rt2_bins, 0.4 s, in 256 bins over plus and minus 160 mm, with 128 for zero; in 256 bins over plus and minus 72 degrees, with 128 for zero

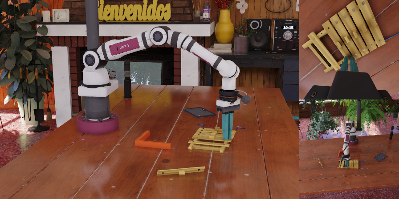R 530 -111 28, 0 -1 -100, 70 71 -1, 7. Camera 556 -1611 514, -20 95 -23, 98 20 -1

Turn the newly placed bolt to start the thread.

0 128 128 128 128 128 125 243
